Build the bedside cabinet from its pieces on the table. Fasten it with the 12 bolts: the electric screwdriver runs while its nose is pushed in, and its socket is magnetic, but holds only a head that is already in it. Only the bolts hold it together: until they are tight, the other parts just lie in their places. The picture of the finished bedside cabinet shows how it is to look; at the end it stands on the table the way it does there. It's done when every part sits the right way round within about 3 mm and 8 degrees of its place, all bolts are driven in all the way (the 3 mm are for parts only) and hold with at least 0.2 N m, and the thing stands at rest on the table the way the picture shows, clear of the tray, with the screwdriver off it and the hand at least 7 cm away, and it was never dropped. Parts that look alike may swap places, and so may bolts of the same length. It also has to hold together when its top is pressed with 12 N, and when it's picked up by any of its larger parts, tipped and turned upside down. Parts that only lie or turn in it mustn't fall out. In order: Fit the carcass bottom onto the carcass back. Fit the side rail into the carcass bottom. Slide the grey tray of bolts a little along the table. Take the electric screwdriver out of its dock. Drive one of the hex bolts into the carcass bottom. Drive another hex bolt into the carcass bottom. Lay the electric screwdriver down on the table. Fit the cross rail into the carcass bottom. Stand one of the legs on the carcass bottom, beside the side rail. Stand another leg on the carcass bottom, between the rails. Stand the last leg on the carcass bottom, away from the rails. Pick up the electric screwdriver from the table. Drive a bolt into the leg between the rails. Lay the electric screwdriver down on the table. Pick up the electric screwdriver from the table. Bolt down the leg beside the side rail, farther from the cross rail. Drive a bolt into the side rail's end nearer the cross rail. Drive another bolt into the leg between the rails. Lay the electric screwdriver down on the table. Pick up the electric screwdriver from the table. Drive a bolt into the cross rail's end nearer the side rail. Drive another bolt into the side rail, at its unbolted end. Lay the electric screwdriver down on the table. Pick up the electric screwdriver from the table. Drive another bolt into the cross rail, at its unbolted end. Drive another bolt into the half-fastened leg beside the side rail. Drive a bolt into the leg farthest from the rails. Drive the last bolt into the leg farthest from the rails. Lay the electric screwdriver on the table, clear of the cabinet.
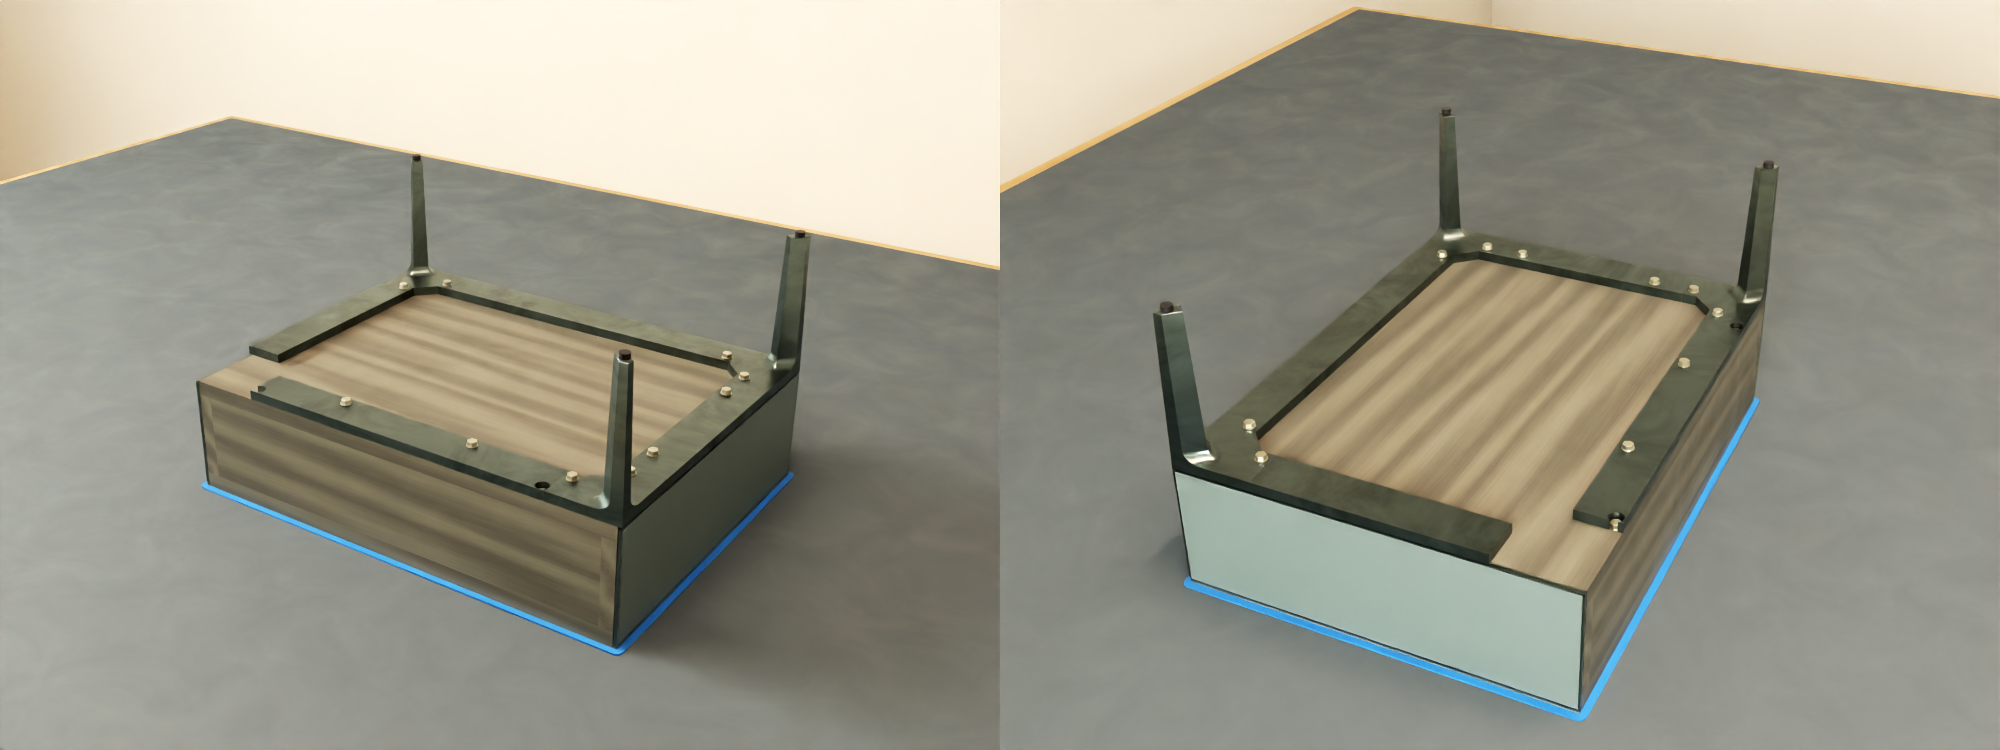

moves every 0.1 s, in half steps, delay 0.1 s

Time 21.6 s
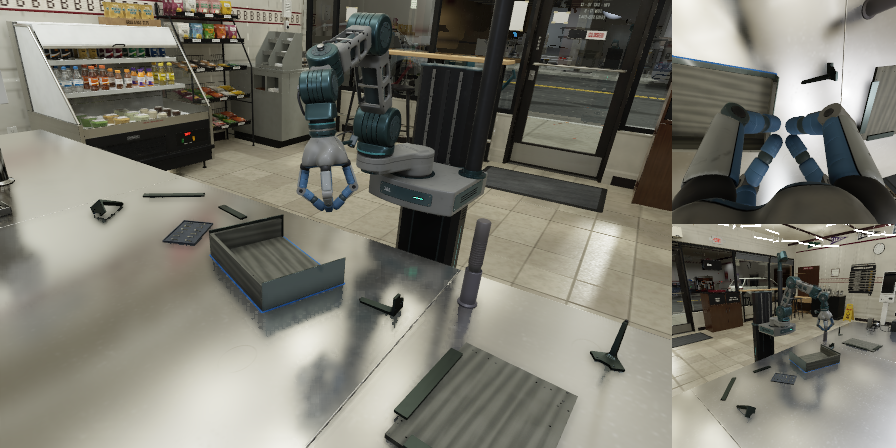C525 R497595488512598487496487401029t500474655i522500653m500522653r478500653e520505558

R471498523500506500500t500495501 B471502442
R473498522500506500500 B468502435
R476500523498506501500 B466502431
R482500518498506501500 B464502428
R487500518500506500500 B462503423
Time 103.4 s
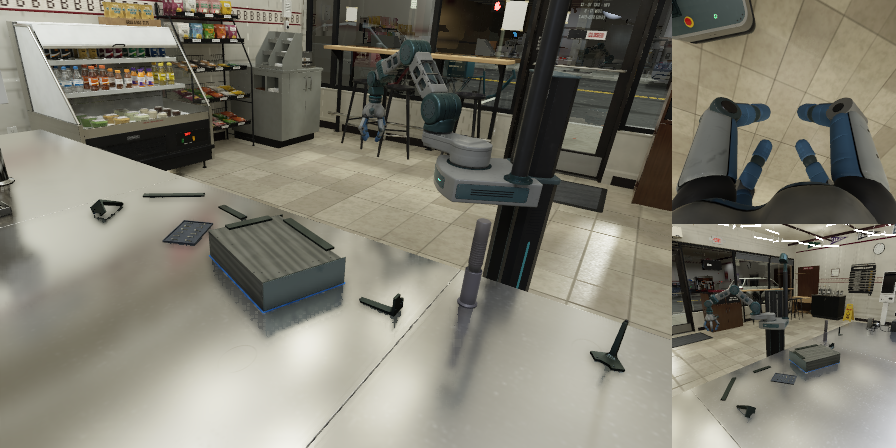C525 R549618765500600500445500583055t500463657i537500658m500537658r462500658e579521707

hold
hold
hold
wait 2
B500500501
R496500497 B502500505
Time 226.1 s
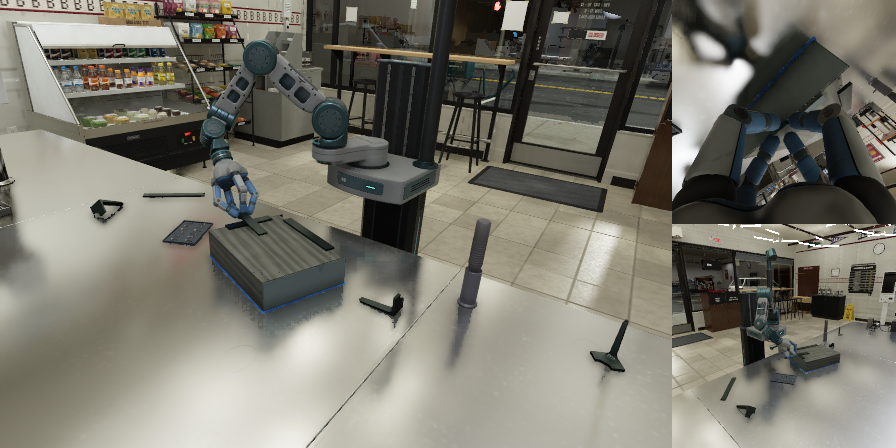C525 R440625540543571444542429443023t500475655i526500655m500517652r474500655e448525591

R495464507518522491500m500514504
R504466498527530487500i503500501m500508502r497500501
R509472491532538484500t500499500m500505501
R509480487535542485500
R510484484535544485500
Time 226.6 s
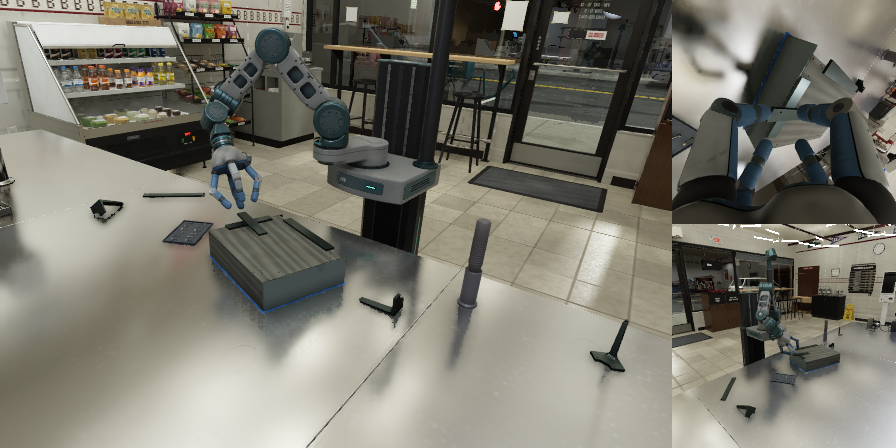C525 R440616540536579451513444418055t500463657i537500657m500537657r463500657e460514588

R510484484535546485500
R512486488534548488500
R510490488532550488500
R511492486532550488500
R508492485531550491500
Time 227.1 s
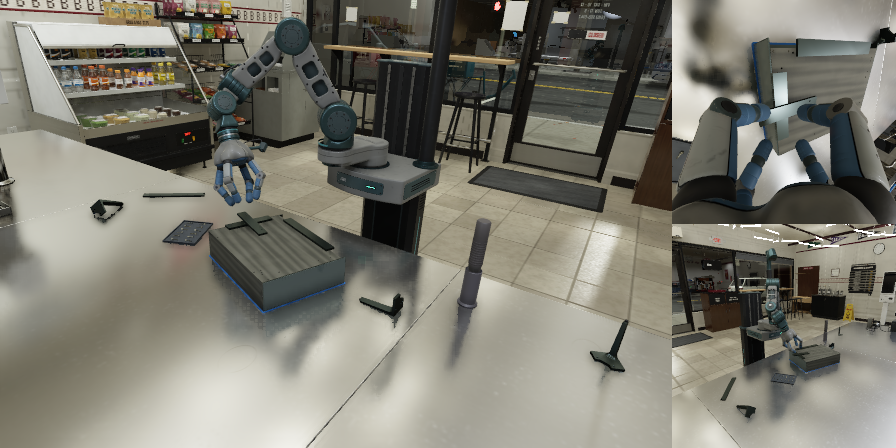C525 R442614537527588461472469409055t500463657i537500657m500537657r463500657e471509582

R511492486530552492500
R512494488527552496500
R511496486525554496500e549492469
R512498483525554496500
R512500483526554498500
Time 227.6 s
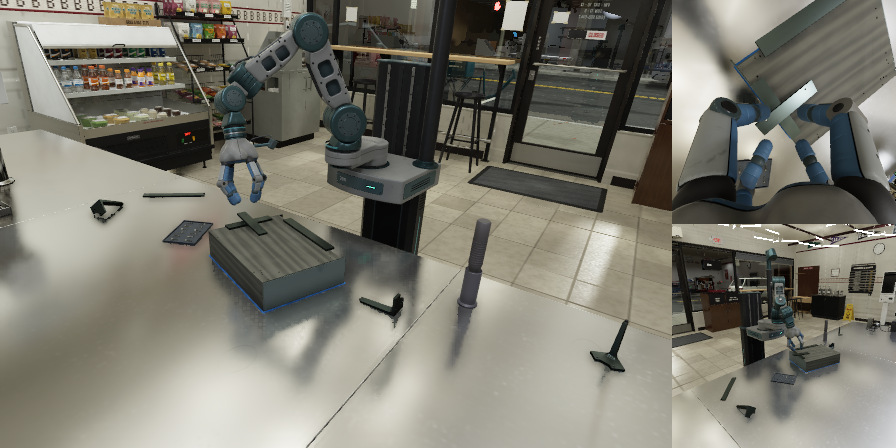C525 R445612534517595474429493430055t500463657i537500657m500537657r463500657e483506574

R511500486526554498500
R512498488523556502500
R513500487521556503500
R513502487521556505500
R511502486519554506500
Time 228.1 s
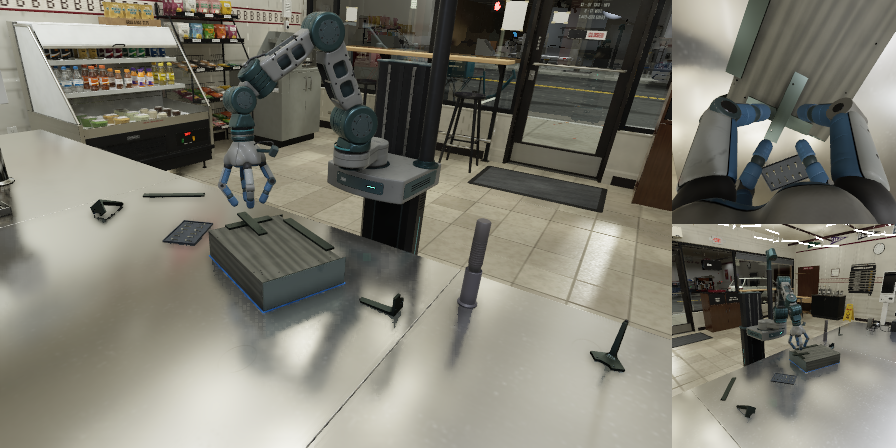C525 R448612531507599489404504474055t500463657i537500657m500537657r463500657e493505567

R511500486517552507500
R508500489514544506500
R505500493509530504500
R502500495506516504500
R501500497503506501500
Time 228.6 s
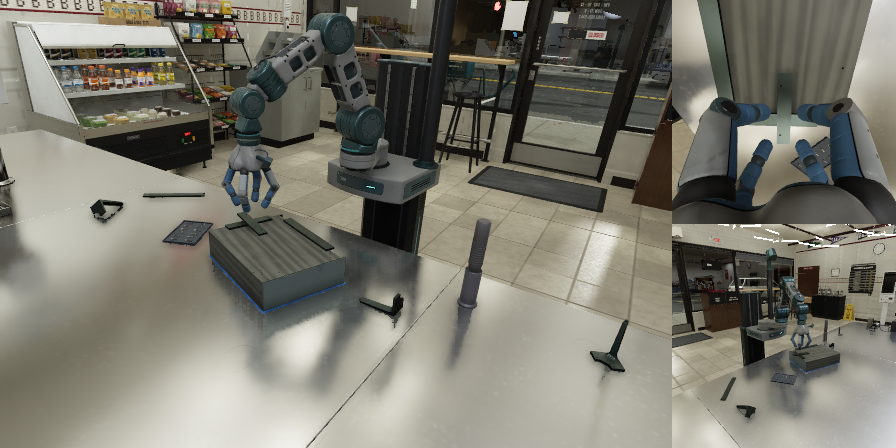C525 R449613528500600500401500513055t500463657i537500657m500537657r463500657e498506561

hold
hold
hold
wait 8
R500502500i499500500m500499500r501500500
R499508503501500502500t500504499i494500498m500494498r506500498
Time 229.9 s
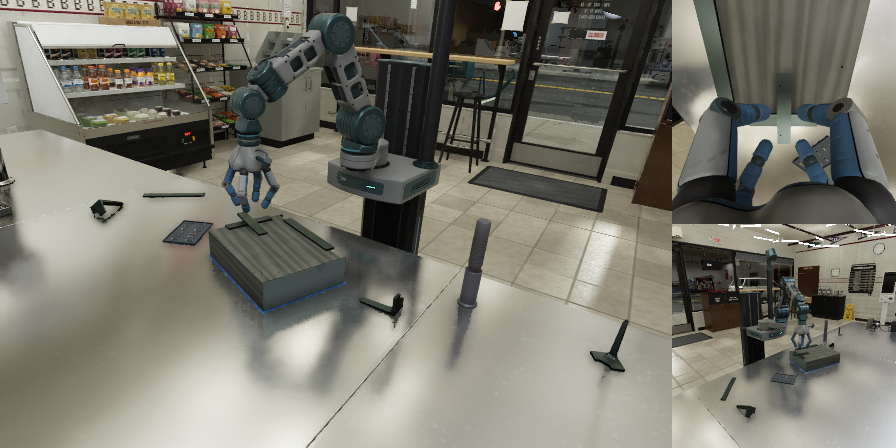C525 R449613528500600501401500514055t500463657i537500657m500537657r463500657e499506560

R499514503504500504500t500508498i487500496m500487496r513500496
R500526500507500505500t500512497i482500494m500482494r518500494
R502538499508500507500t500498501i504500502m500504502r496500502
R501540497507500505500
R501536497504500504500
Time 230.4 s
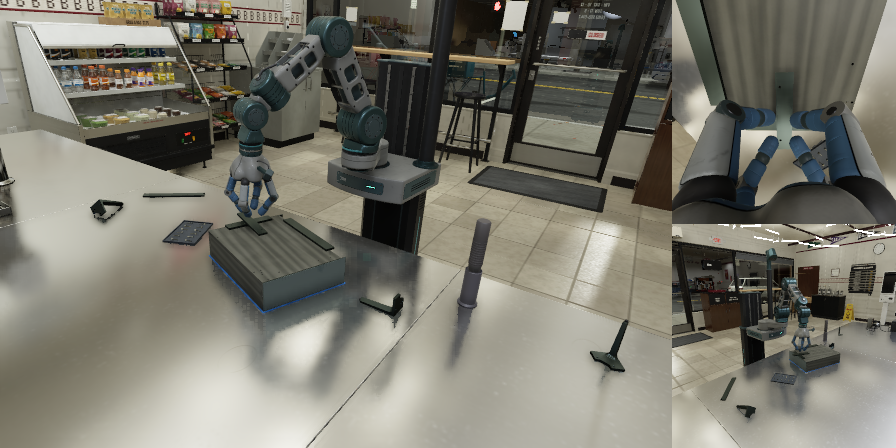C525 R449620528496600506401495514045t500467657i530500656m500530656r470500656e497509556

R501526497m500505501
R502516499i502500500
R500506500500500500500
hold
hold
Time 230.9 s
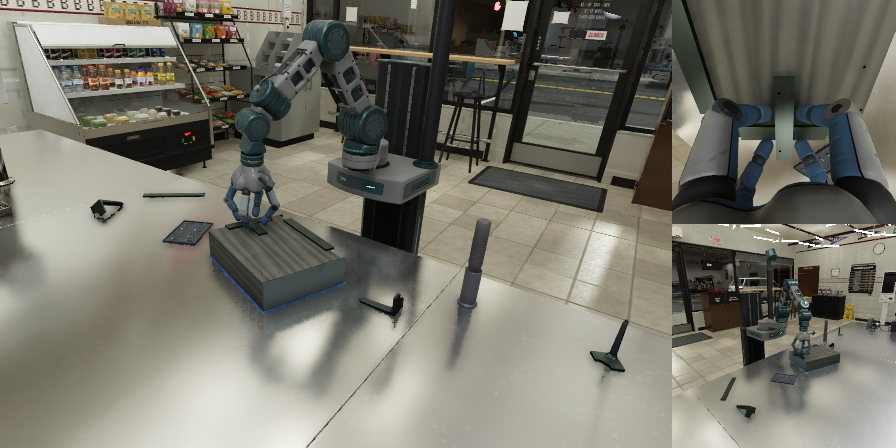C525 R449624528495600508401494514052t500465657i535500657m500535657r465500658e496510554

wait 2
Rt500502500i497500499m500497499r504500499
R500502500t500505499i492500498m500492498r509500498
R500504500t500507498i489500497m500489497r511500497
R500506500t500499501i502500501m500502501r497500501
R500506500
Rt500496501
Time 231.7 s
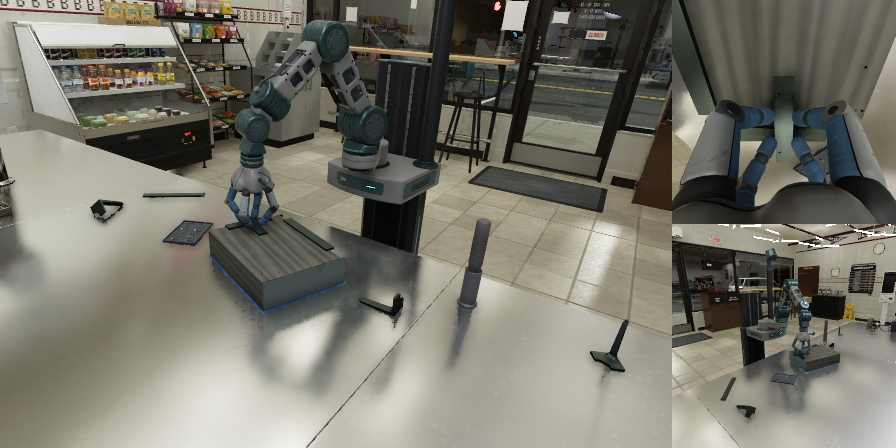C525 R449626528495600508401494514045t500467657i532500657m500532657r469500657e495511554

R500502500
R500504500r499500500
R501506502
R500500500r499500500
hold
Rm500501500
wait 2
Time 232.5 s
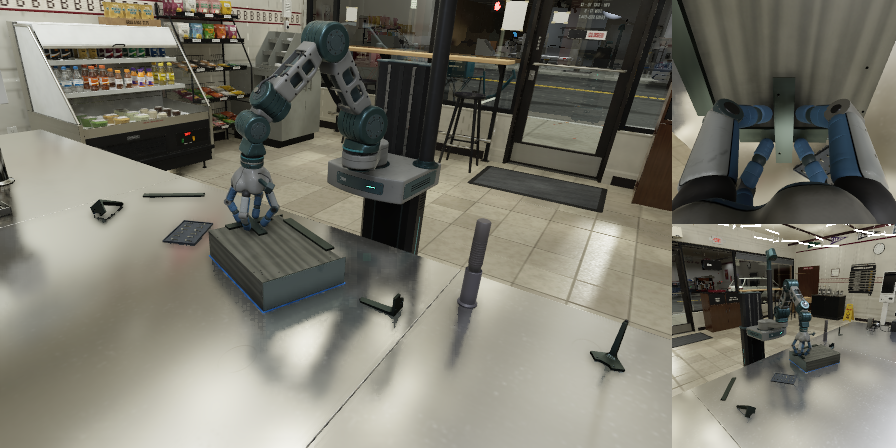C525 R449626528495600507401494514049t500466657i534500657m500534657r466500657e495511553

hold
R501500502t500505500i495500500m500496500r505500500
hold
Rt500505500i495500500m500496500r505500500
Rt500505500i495500500m500496500r505500500
Rt500505500i495500500m500496500r505500500
Rt500499500i500500499m500496500r505500500
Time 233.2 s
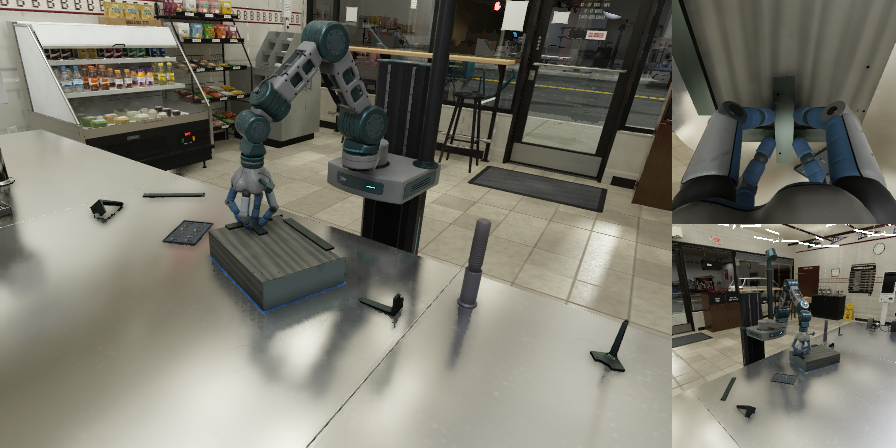C525 R450626528495600508401494514038t500472658i529500658m500530657r471500658e495510554

Rt500502499i496500498m500498499r503500499
Rt500506497i490500496m500493497r508500496
Rr507500497
Ri492500497
Rt500503499i494500498r505500498
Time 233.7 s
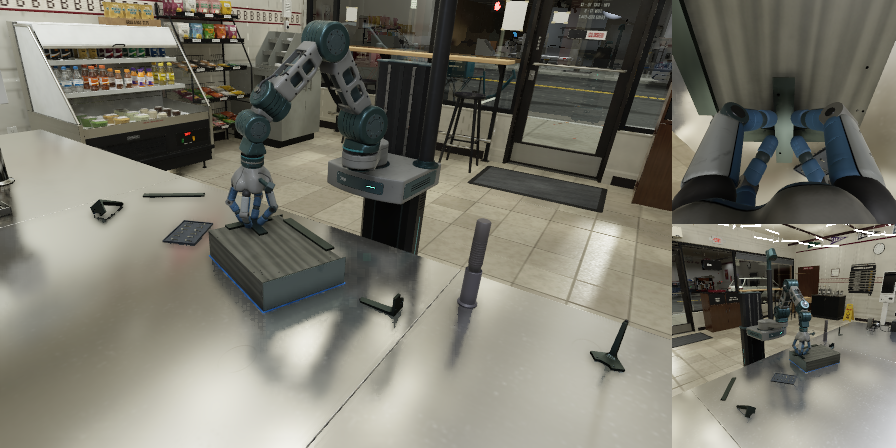C525 R450625528495600507401494514031t500475656i525500656m500526656r475500656e495510554

Rt500503499i495500498m500496498r505500498
Ri494500498m500495498r506500498
Rt500504499i492500497m500494498r507500497
Rt500505499i491500497m500493498r508500497
Rt500506498i490500496m500492497r509500496
Ri489500495m500490496r511500495
Rt500507497i488500495m500489495r512500495
Rt500508497i487500494m500488495r513500494
Rt500509496i485500493m500487494r514500493
Ri484500493m500486494r515500493
Rt500510495i483500492m500485493r516500492
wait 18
R500502500
hold
R500498500
R500496500
R498492501
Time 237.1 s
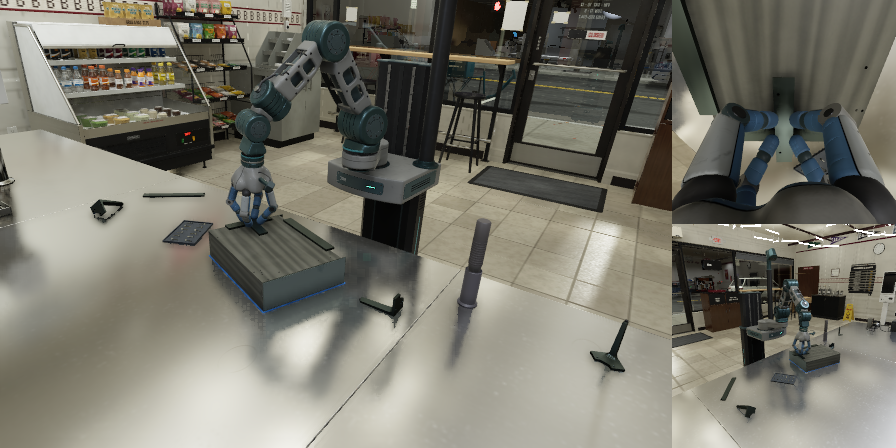C525 R450625528495600507401494514028t500477656i523500656m500524656r477500656e496510554

R500488500
R502484499500498500500
R503482496500496500500
R510482488499490498500
R518482478499482498500
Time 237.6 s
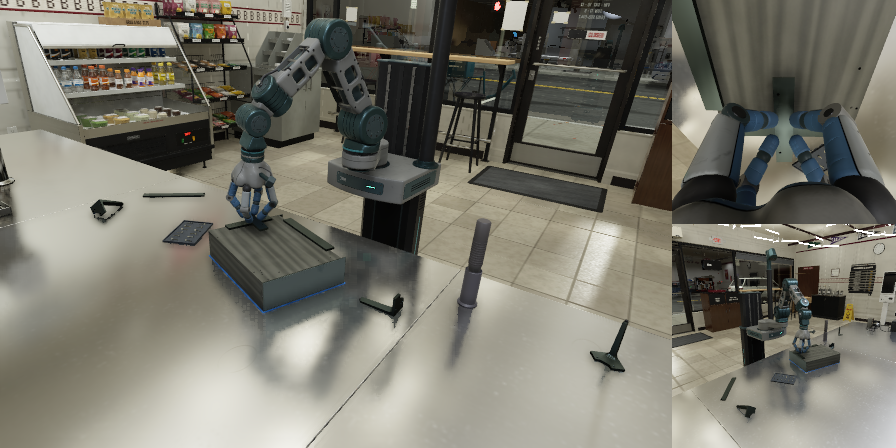C525 R451621527495600507401495510028t500477656i523500656m500524655r477500656e498509555

R527484464499472498500
R535488454500462496500
R543496443500454496500
R547500437500448496500
R552500434500444496500
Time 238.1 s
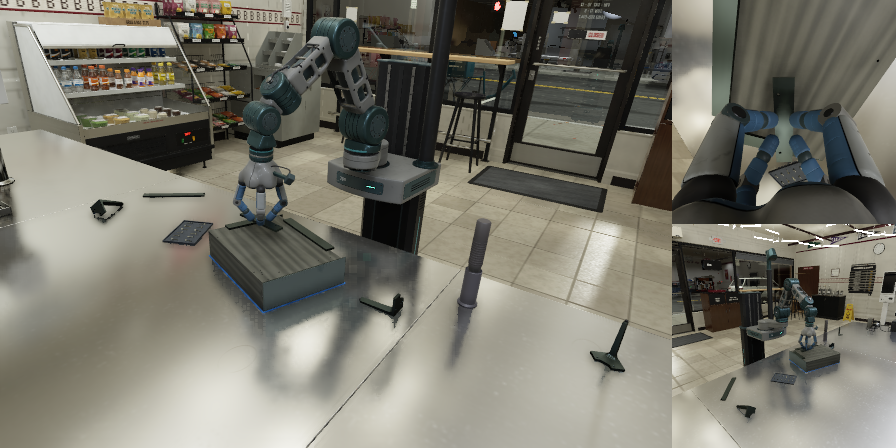C525 R460618514496600505404498474028t500477656i523500656m500524655r477500656e502509551

R555496435500444496500
R557496434498446496500
R557500434498446496500
R554500433498444496500
R554502433498444496500
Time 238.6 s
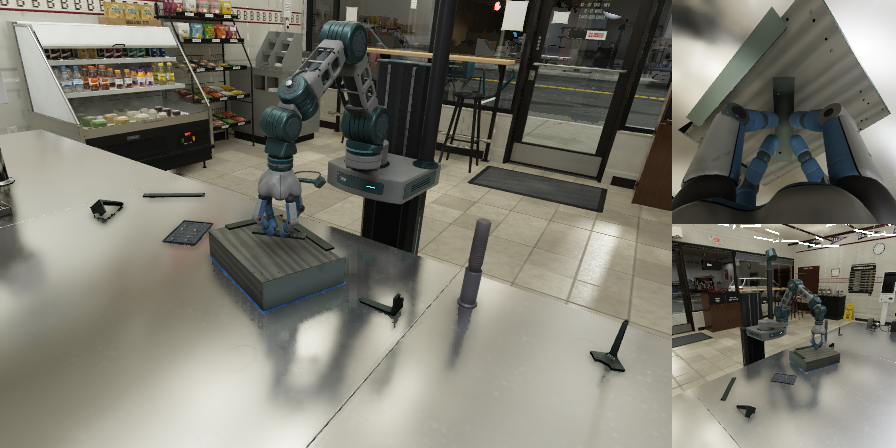C525 R473618497498600503426500433028t500477656i523500656m500524655r477500656e507510545

R554502433498446496500
R553502431498446496500
R548502434498448496500
R542504441496454497500
R533506454497462499500
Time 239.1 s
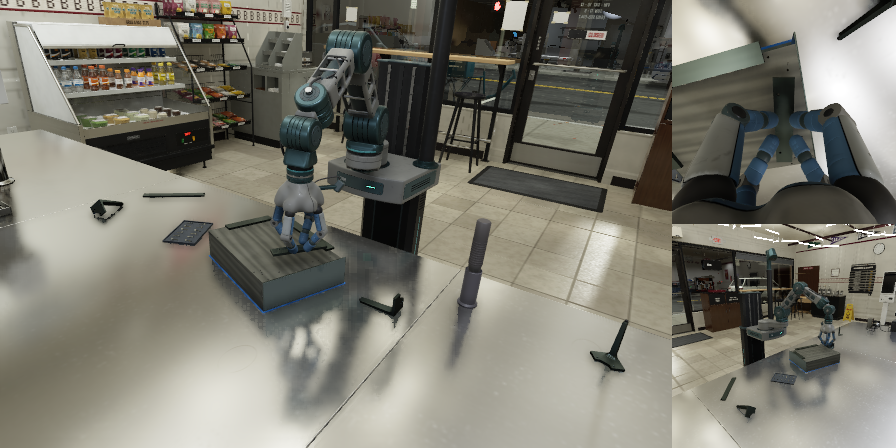C525 R488619478500600501471501404028t500477656i523500656m500524655r477500656e511516534

R526506467497472499500
R517506480497482499500
R506506490
R503504496500498500500
hold
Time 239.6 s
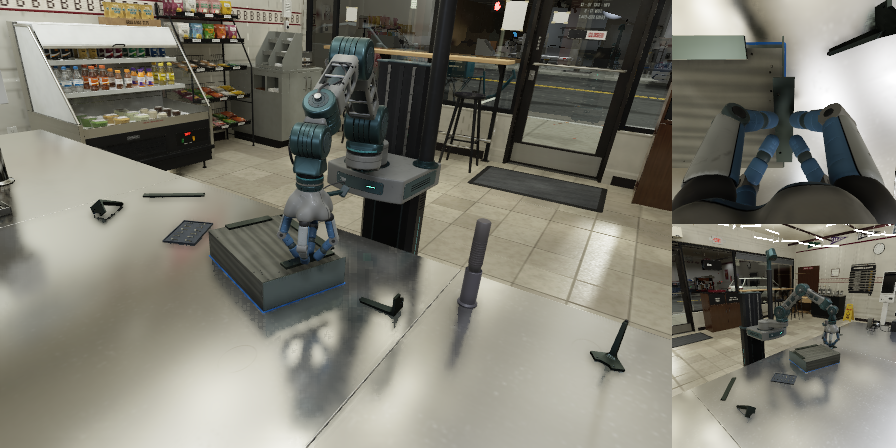C525 R492621472500600500486500401028t500477656i523500656m500524655r477500656e512519532

hold
hold
hold
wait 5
R500498500500498500500
hold
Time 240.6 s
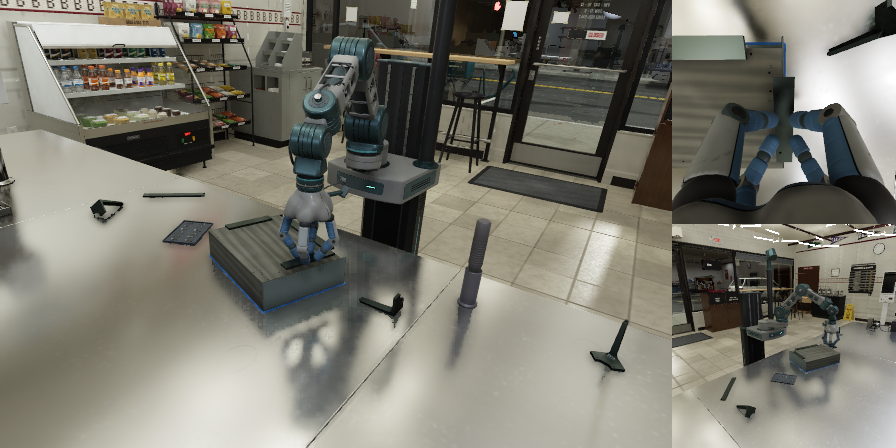C525 R492621472500600500486500401028t500477656i523500656m500524655r477500656e512519531

hold
R498500501
hold
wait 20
R497504504
R495508507
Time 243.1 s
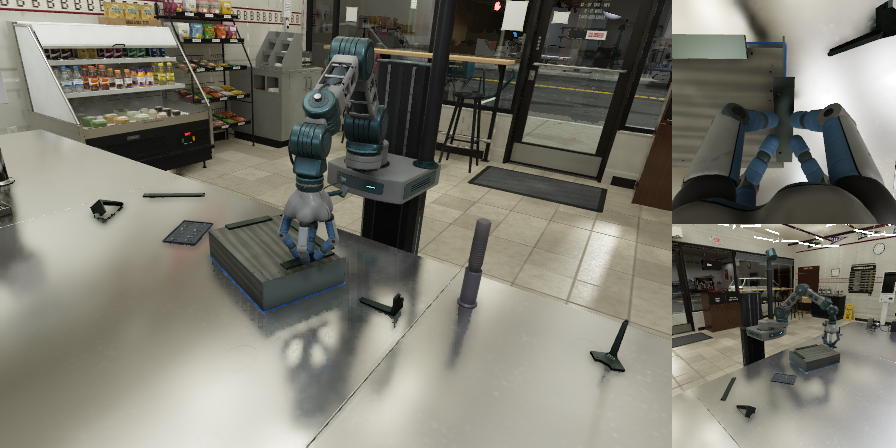C525 R492621472500600500487500401028t500477656i523500656m500524655r477500656e512519531

R492514511498502501500
R492516511
R495514507
R495512503
R496508502
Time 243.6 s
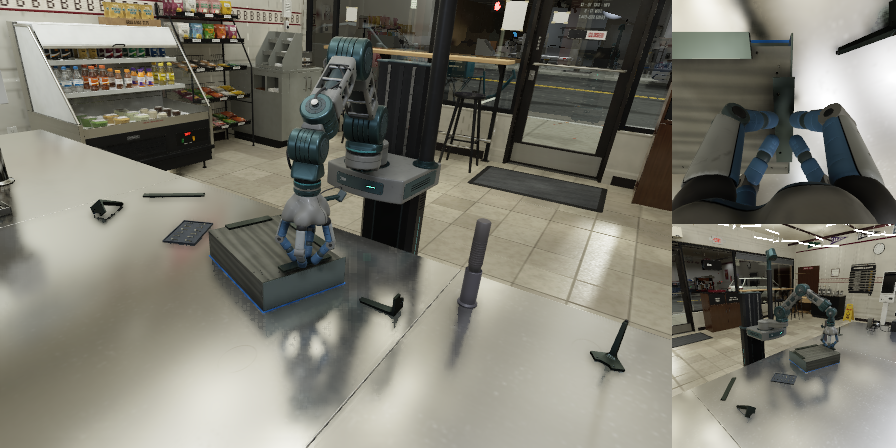C525 R490625475499600500486500401028t500477656i523500656m500524655r477500656e511519531

R498504501
R500502500
hold
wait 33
R498500501
R498502501
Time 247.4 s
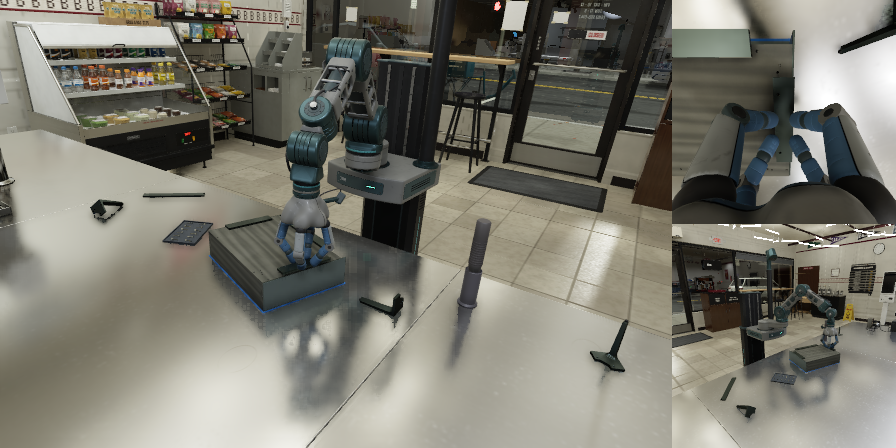C525 R490625475499600500486500401028t500477656i523500656m500524655r477500656e511519531

R498502501
R498502501
R500500500
hold
R502500499
hold
R501500502
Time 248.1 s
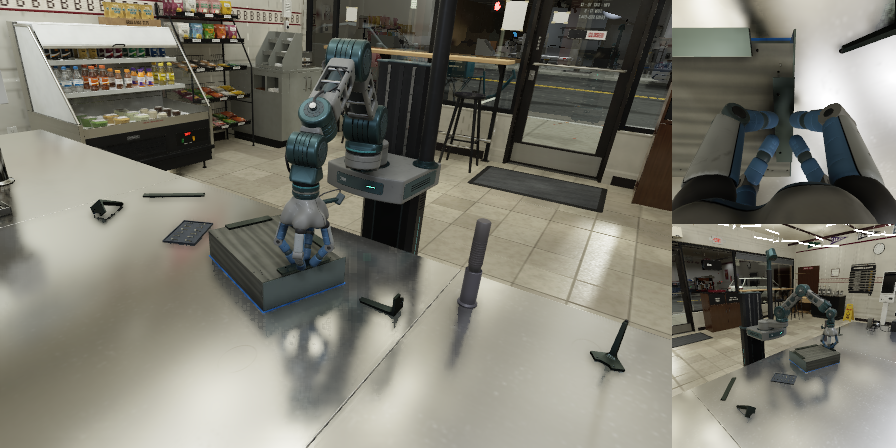C525 R490626475499600500486500401028t500477656i523500656m500524655r477500656e510520531

hold
R499500503
R497502504
R496502502m500484493r516500492
R497502499
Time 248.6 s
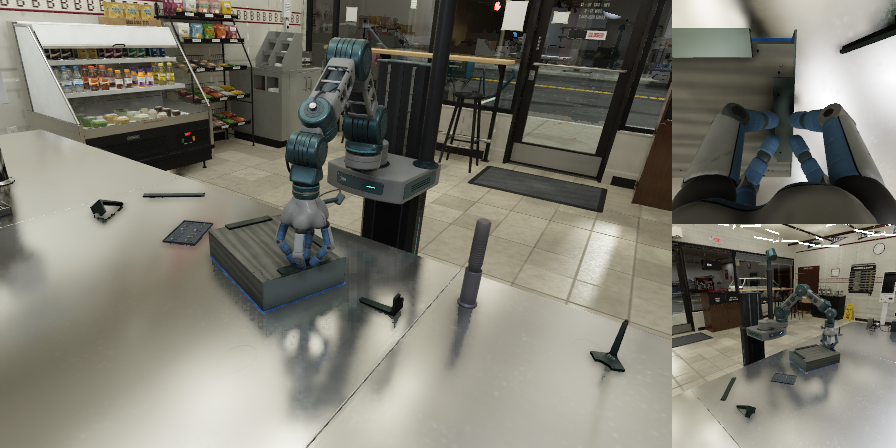C525 R490626475499600499486499401027t500477655i523500656m500524655r477500655e510519531

R499502498
hold
R502502499
Rm500485492
R504500500
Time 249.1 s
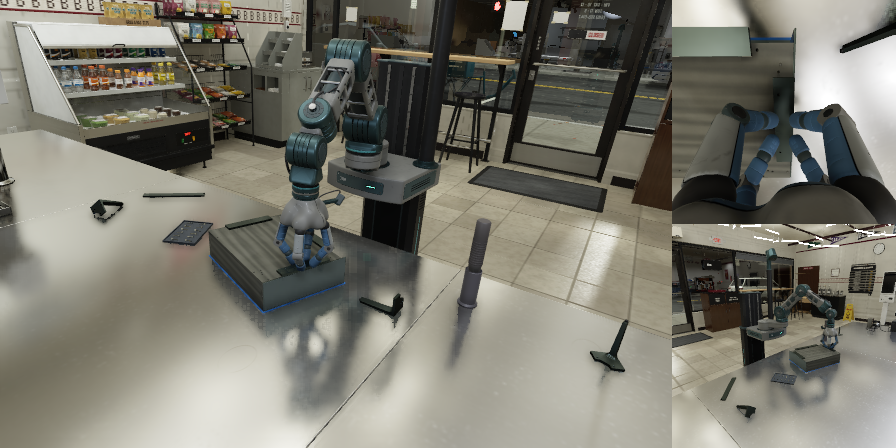C525 R490626475499600500486499401027t500477655i523500656m500523656r478500655e510520531

hold
R503500501t500510496i483500492m500484492r516500492
R501500502
R499500503
R497502504
R496502502
R497502499
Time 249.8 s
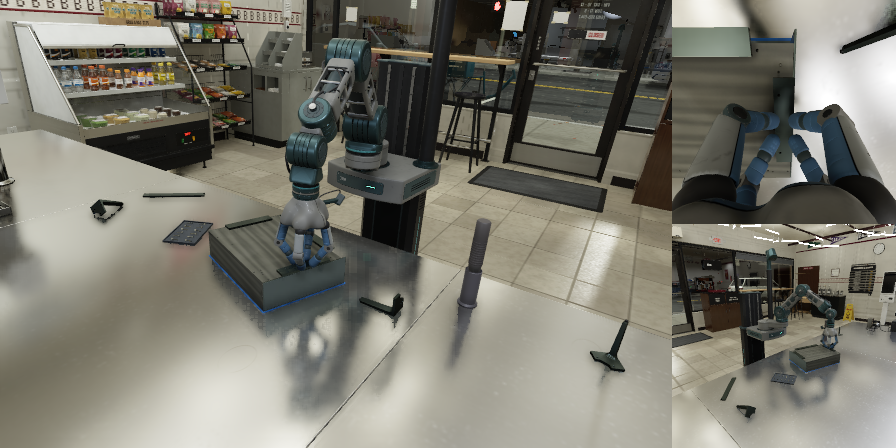C525 R490626475500600499486499401025t500478655i521500656m500522655r479500655e510520531

R496502497
R498502496
R499502498501498502500
R502504499
R502502499500502500500
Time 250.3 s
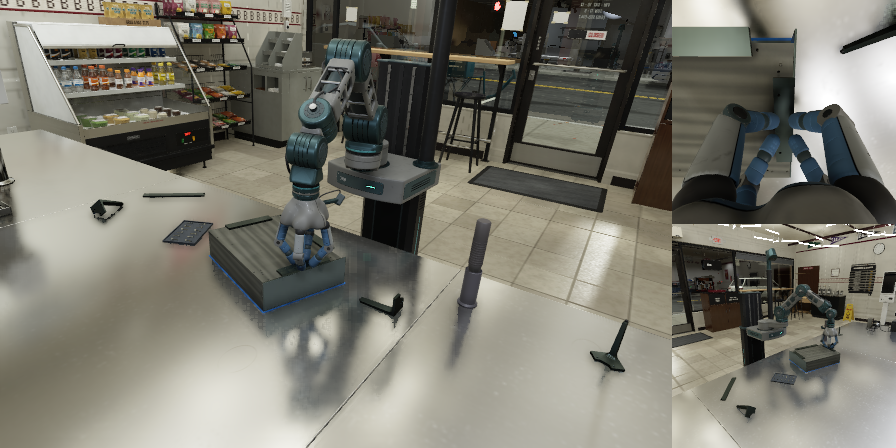C525 R490626475499600500486500401025t500478655i521500656m500522655r479500655e510520531

R500502500500506500500
R500502500500502500500
R498502501500498500500m500485493
hold
hold
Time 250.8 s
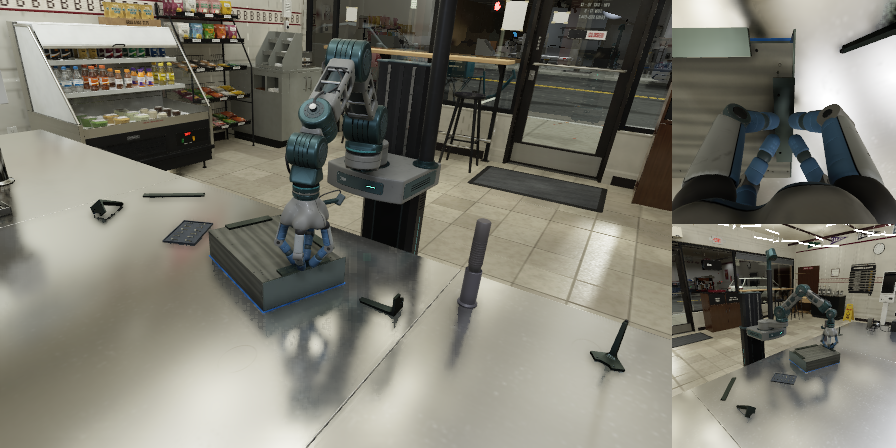C525 R490626475499600500485500401025t500478655i521500656m500522655r479500655e510520531

R500502500
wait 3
Rt500506497i489500494m500490495r511500495
Rt500499500i499500499m500499499r501500499
R500500500t500493502i507500502m500506502r493500502
Rt500492503i508500503m500508503r491500503
Rt500492503i509500503m500508503
Rt500494501i508500501m500507501r492500501
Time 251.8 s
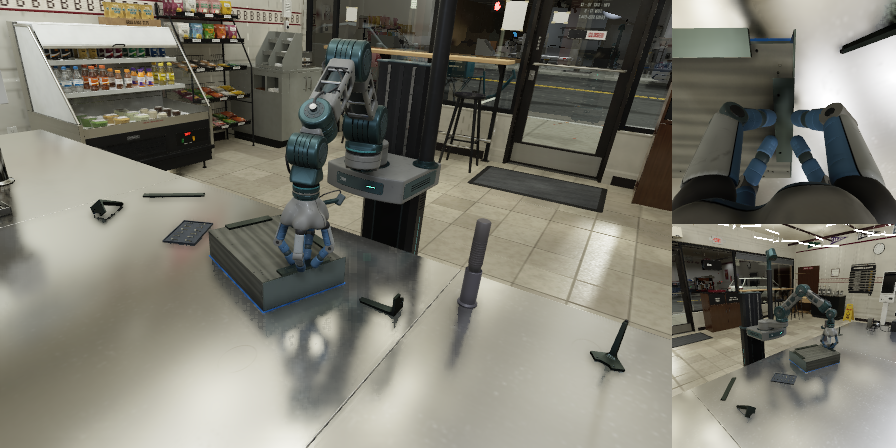C525 R490626475499600500485500401039t500471658i528500658m500529657r471500657e510520531

R497494499t500485500i517500500m500516500r484500500
R497486499
R500474500i510500500
R500466500
R500460500
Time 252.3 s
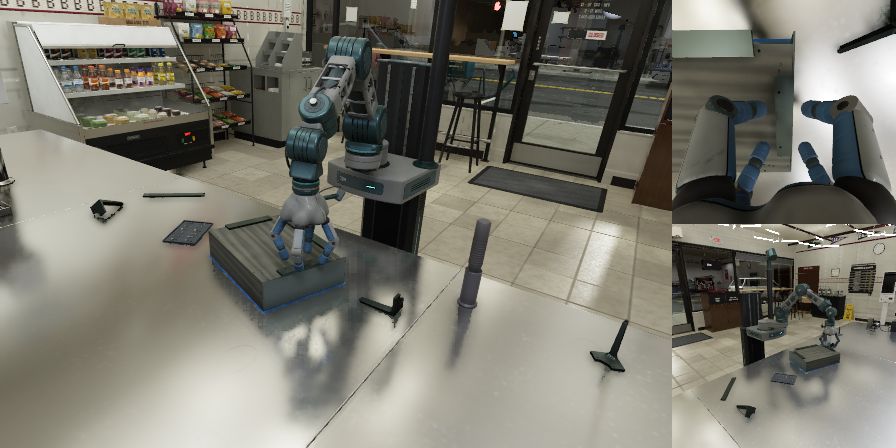C525 R490623475499600500485500401068t500456658i544500658m500544657r456500657e511519532

R500462500
R500468500
R501478502
hold
R500498500
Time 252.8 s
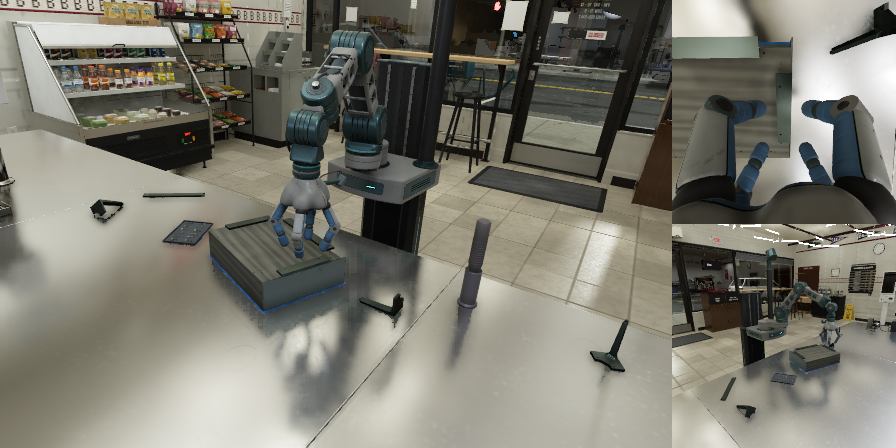C525 R490614475499600500485500401070t500456658i544500658m500545657r456500657e512515535

hold
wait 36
R496498502
R487494502498502501500
R473492504496504500500t500492500i508500500m500508500r492500500
R456488506494508501500
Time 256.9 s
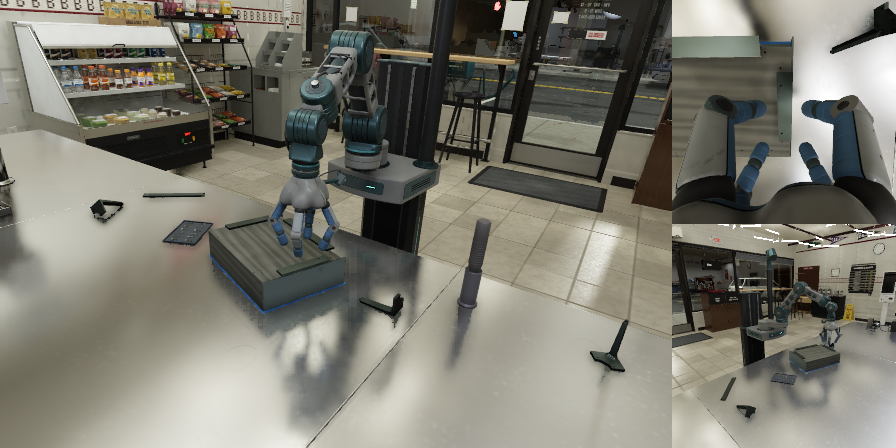C525 R488614475499600499484499401070t500456658i544500658m500545657r455500657e510515536

R436486507493512499500
R421484508491514500500
R409484510488516499500
R402486513487518500500
R399492517486518498500
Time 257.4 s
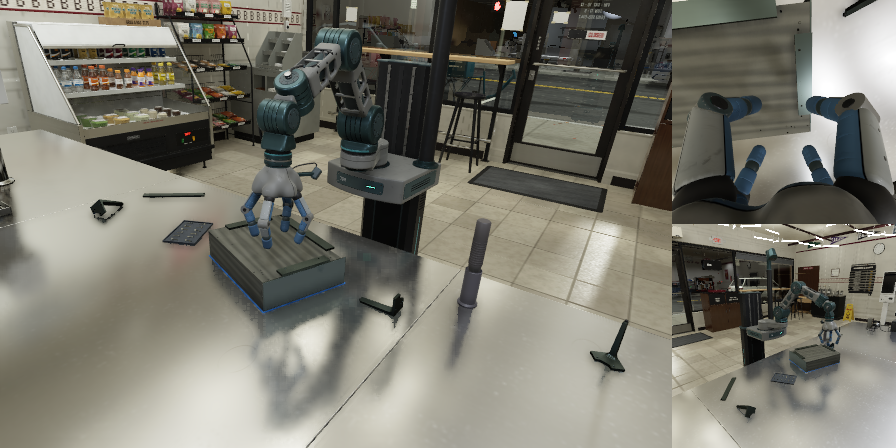C525 R468610477499600491472491404085t500448658i552500658m500552657r448500657e500514541

R401498520486518498500
R401502525486520498500
R400502532486520498500
R400504541485520496500e447510528
R404510545485518496500
